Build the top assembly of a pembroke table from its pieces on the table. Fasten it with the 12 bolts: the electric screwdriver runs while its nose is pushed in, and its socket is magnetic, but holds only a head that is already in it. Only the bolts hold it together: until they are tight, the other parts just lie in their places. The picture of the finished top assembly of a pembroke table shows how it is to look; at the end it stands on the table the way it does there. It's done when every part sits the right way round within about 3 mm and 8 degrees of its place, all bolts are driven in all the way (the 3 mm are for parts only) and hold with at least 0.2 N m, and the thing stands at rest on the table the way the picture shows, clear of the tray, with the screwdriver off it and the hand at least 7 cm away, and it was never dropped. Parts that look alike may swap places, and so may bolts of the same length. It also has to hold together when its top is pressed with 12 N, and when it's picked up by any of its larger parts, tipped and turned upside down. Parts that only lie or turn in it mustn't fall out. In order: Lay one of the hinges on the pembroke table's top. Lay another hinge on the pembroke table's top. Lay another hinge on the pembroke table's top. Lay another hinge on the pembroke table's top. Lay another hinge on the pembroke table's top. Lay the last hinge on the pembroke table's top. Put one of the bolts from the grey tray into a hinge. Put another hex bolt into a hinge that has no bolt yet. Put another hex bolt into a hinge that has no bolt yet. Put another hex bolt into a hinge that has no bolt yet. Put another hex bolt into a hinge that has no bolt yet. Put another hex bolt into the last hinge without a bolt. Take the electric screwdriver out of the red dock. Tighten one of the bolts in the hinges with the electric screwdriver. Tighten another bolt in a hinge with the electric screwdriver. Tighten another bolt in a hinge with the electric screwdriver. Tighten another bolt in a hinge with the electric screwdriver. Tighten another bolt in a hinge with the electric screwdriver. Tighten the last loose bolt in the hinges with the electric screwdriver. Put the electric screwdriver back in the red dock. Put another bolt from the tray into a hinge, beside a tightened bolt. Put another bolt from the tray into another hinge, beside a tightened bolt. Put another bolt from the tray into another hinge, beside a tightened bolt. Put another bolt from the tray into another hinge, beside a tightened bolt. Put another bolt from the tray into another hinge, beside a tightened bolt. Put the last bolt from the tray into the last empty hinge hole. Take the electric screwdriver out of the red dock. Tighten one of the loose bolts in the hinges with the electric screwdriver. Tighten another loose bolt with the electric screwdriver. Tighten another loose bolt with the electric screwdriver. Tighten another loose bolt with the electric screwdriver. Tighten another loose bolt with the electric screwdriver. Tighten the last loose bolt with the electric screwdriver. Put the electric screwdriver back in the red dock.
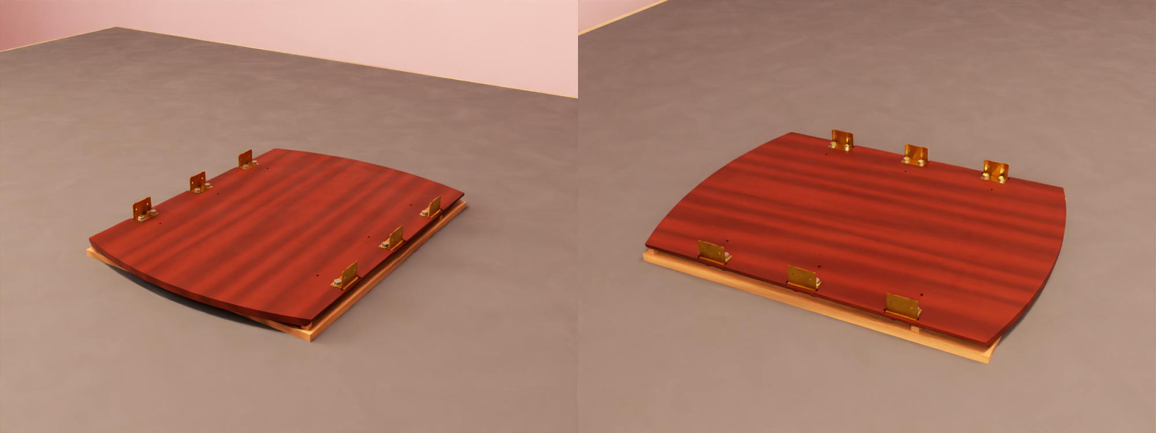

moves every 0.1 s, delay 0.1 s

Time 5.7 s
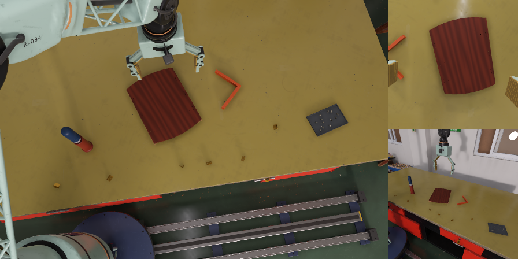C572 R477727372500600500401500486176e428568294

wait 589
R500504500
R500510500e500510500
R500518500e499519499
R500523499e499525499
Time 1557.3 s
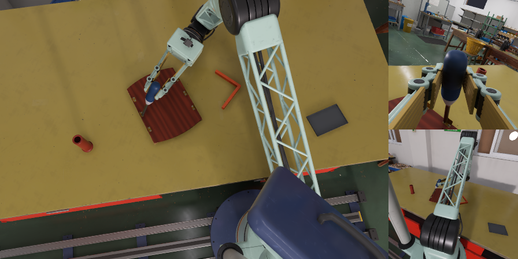C572 R460763372443513419419479554035e531654378

R499494502500500499500
R494493503502500497500
R485492504504500493500
R477492506506500489500
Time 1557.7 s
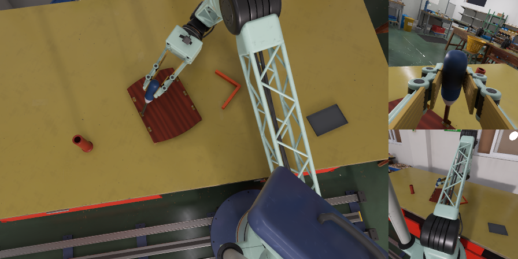C572 R459760373443516419418481554035e531652376

R472492508508500486500
R469492509508501486500
R468493508508502486500
R470495507508502488500
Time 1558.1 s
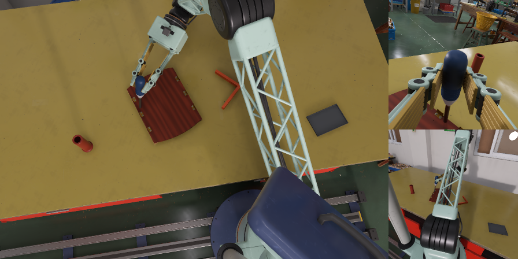C572 R447757377449536421415493552035e524644368

R477497505507502490500
R484499504505502494500
R491500501502502497500
R494500500
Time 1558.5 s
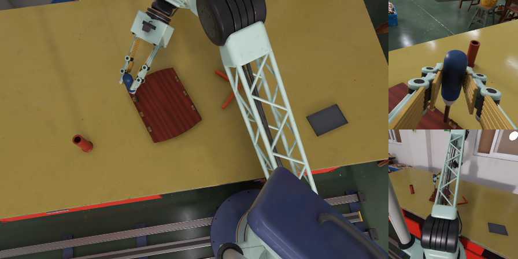C572 R438757379454549426415500552035e518639362

R497500499
R499500499
hold
R500500500
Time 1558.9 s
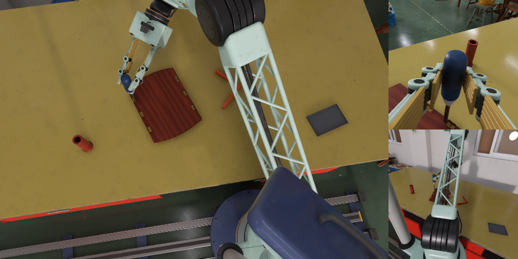C572 R437757379454549426415500553035e517639361

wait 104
R500499501
R498500503
R496501506
R496501506
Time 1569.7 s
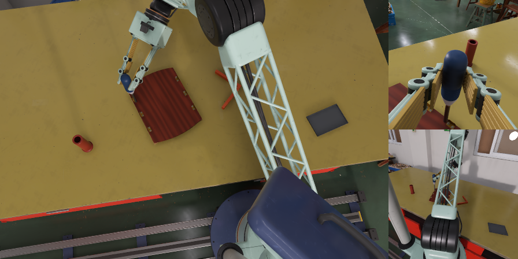C572 R437757379454549426415500553035e517639361

R497500504
R499500501
R500501501
hold
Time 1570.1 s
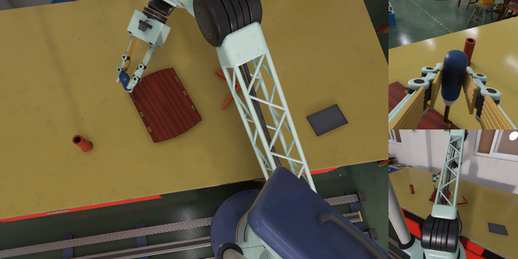C572 R435758381454549426415500553035e516641362

R500501500
hold
hold
R501500500
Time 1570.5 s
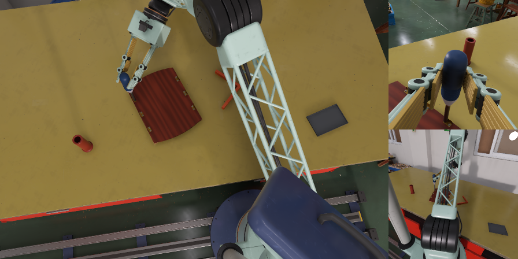C572 R435758381454549426415500553035e516641363

hold
R501500501
R500500501
R499500500
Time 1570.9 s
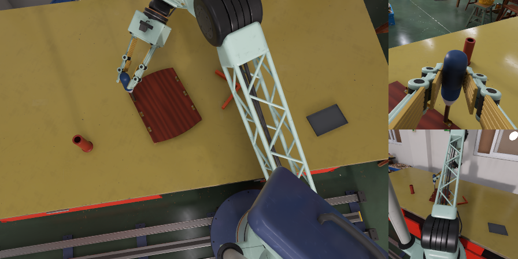C572 R436758381453548426415500553035e517641363

hold
R499500499
R500500499
R501500499
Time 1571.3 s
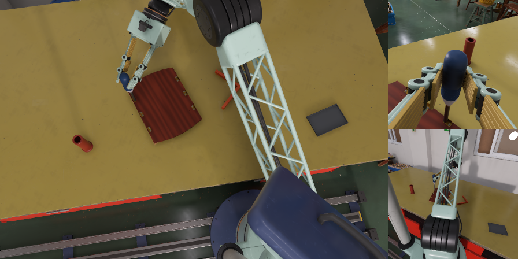C572 R435758381454549426415500553035e516641363

hold
hold
R500500500
hold
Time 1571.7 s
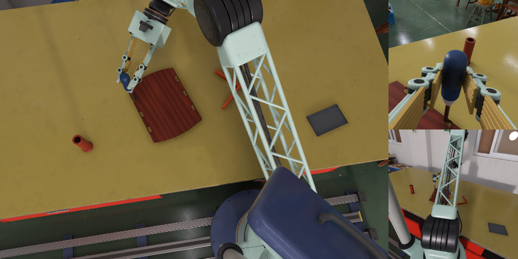C572 R436758381453549426415500553035e517641362

hold
hold
hold
hold
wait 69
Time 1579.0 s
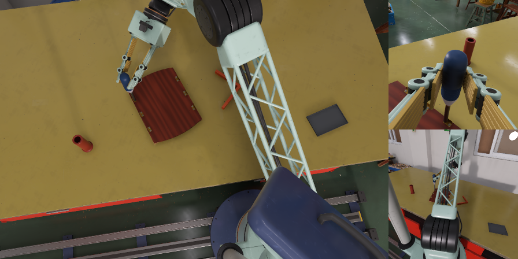C572 R436758381453549426415500553035e517641362

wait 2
R500501500
R500502500
R500503500
R500504500
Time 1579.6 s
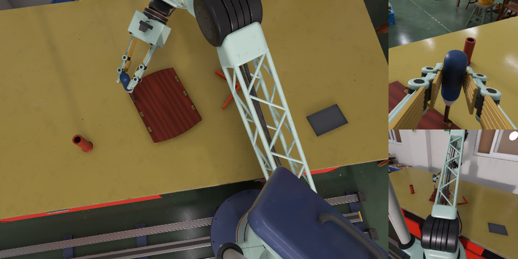C572 R436758381453549426415500553035e517641363

hold
R500504499
hold
R500504500
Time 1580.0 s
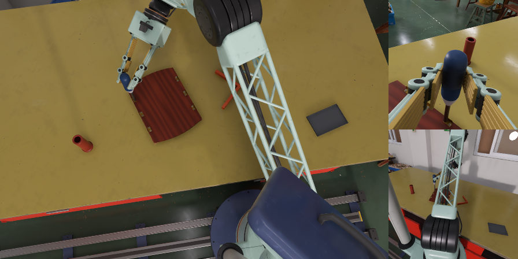C572 R436759381453549426415500553035e516642363

hold
R500504500
hold
R500503499
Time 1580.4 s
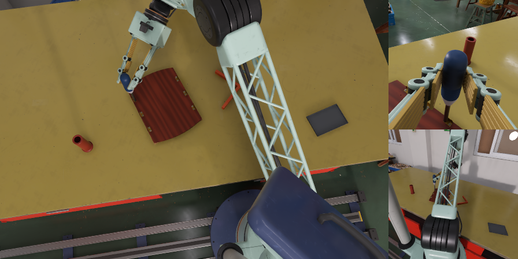C572 R436759381453548426415500553035e516642363

hold
hold
R500503500
hold
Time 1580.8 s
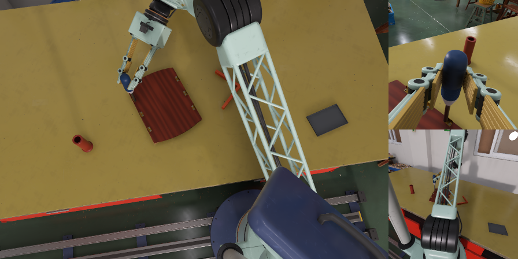C572 R436760381453548426415500553035e516642363

R500504500
hold
hold
hold
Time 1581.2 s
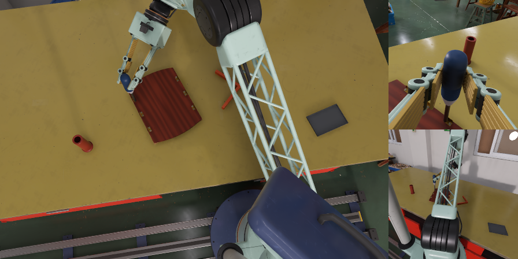C572 R436760381453548426415500553035e516642363

hold
R500503499
hold
hold
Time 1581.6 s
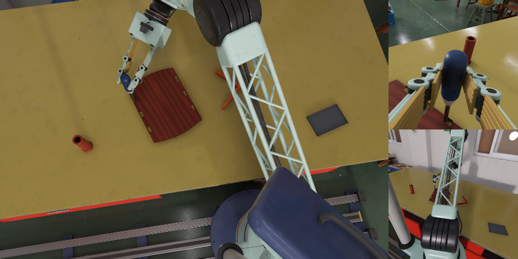C572 R436760381453548426415500553035e516642363

R500504500
hold
hold
hold
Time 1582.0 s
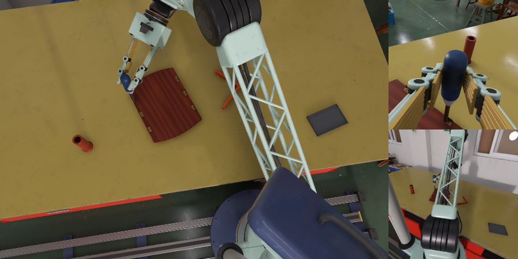C572 R436760381453548426415500553035e516643364

hold
hold
hold
hold
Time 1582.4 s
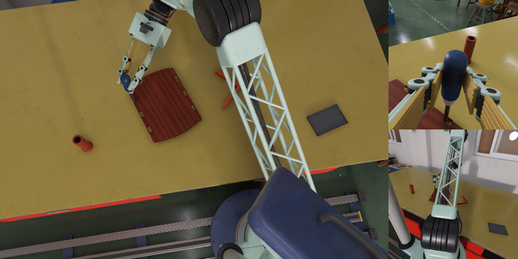C572 R436760381453548426415500553035e516643363

hold
hold
hold
hold
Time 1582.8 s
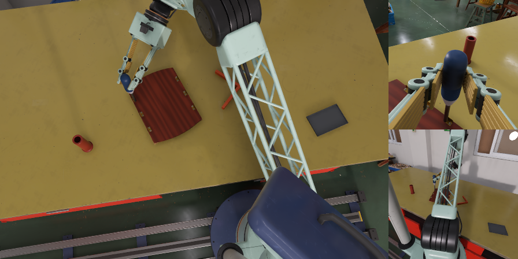C572 R436760381453548426415500553035e516643363

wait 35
R501501500
R503499502500500500500
R508499505499500502500
R513502507498500504500
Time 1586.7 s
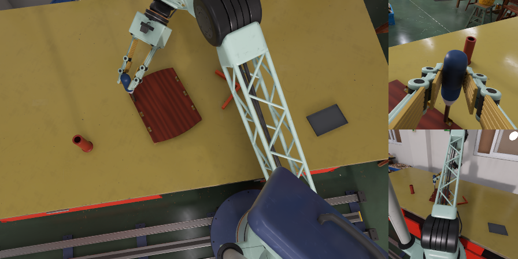C572 R436760381453547426415499553035e517643364

R517503509496500507500
R519504511494500509500
R520506512493499511500
R520506511494499511500
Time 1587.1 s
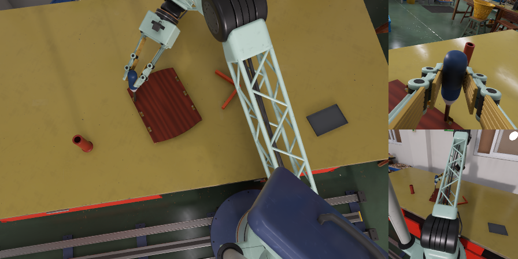C572 R442760384447537424416492554035e522648370

R518507509494499510500
R515506507495499509500
R511505506496499507500
R506503503497499505500
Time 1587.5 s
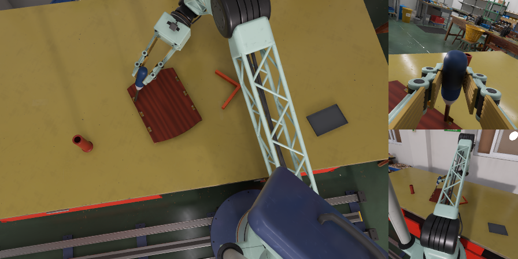C572 R450763388442520421418482555035e527659379

R503501501498499503500
hold
R500498499499500501500
R500496499
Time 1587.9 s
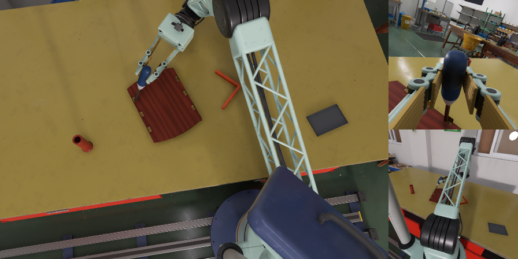C572 R452764389442515420419480555035e528663382

R500495500
R501495501
R504494503500500499500
R508493505502500498500
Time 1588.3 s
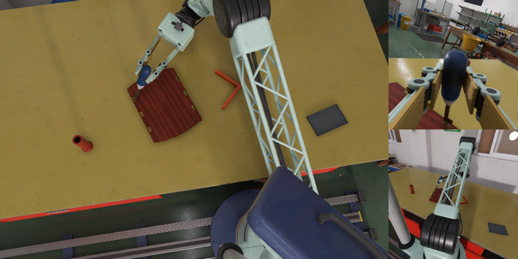C572 R452762389442514420419480555035e528663382

R514492509504500495500
R521492514505500491500
R527492518506500488500
R529493520507499487500
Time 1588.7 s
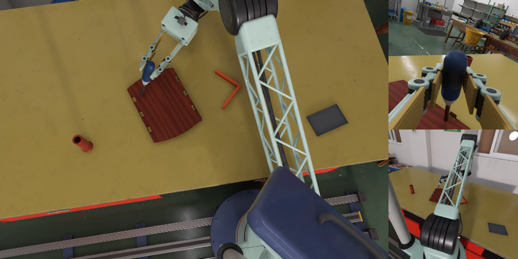C572 R457759393443522421418484555035e532657380

R529494520508499487500
R528495521508499487500
R526496518507500488500
R521498515505500490500
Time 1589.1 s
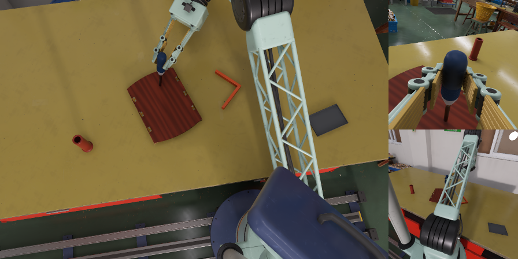C572 R470757401449540424416494553035e539649377

R514499509503499493500
R508501505
R504501502501499499500
R503501502
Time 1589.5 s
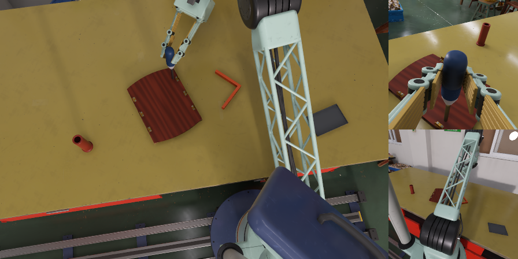C572 R476757406454549426415500553035e541646376

hold
hold
hold
R500500500
hold
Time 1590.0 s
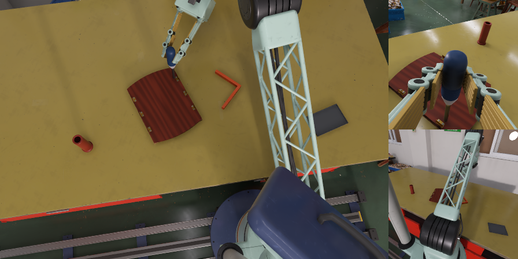C572 R477757406455550426415500552035e541646376

hold
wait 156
R502499501
R506500503
R507500504
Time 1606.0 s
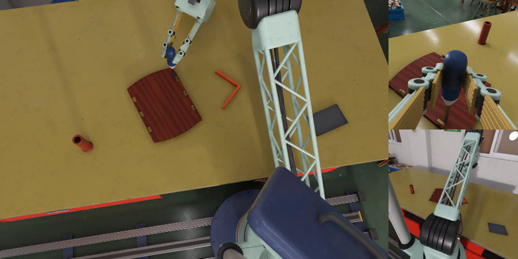C572 R477757406455550426415500552035e541646376

R506501503
hold
R501501500
hold
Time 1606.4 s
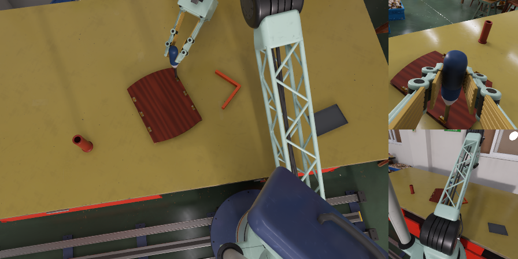C572 R479758407454550426415500553035e543647377

R500501500
hold
hold
hold
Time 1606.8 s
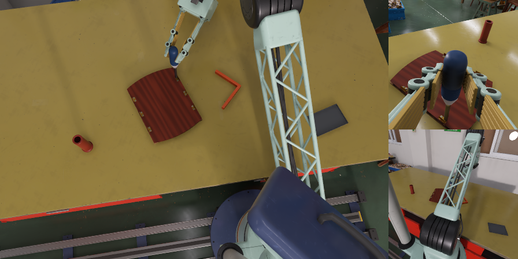C572 R479758407454550426415500552035e543647377

R501500499
hold
R500500500
hold
